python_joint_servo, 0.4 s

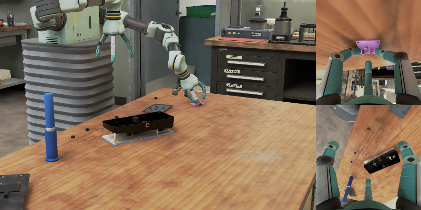R joints 106 49 -92 119 -114 115 -147, 418 -220 288, 0 0 -100, 100 -1 0, 142, tips 0 -82 147, 71 41 147, -71 41 147. L joints 74 22 -102 76 78 -98 87, 623 230 22, 34 43 -84, -94 20 -27, 37, tips 0 27 146, 24 -16 147, -21 -12 146. Torso joints 366. Base. Camera 1442 -1809 576, -44 86 -26, 89 46 0
right.servo_j([1.848, 0.849, -1.602, 2.079, -1.991, 2.000, -2.561])
right.gripper.move(0.142)
right.move_thumb(0.000, -0.082, 0.147)
right.move_index(0.071, 0.041, 0.147)
right.move_middle(-0.071, 0.041, 0.147)
left.servo_j([1.289, 0.390, -1.781, 1.320, 1.356, -1.719, 1.521])
left.gripper.move(0.037)
left.move_thumb(0.000, 0.027, 0.146)
left.move_index(0.024, -0.016, 0.147)
left.move_middle(-0.021, -0.012, 0.146)
torso.move(0.366)
base.move(0.000, 0.000, 0.000)

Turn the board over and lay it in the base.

right.servo_j([1.848, 0.849, -1.602, 2.078, -1.991, 2.000, -2.562])
left.servo_j([1.288, 0.391, -1.782, 1.321, 1.355, -1.718, 1.523])
left.gripper.move(0.021)
left.move_thumb(0.000, 0.023, 0.145)
left.move_index(0.019, -0.011, 0.145)
left.move_middle(-0.019, -0.011, 0.145)
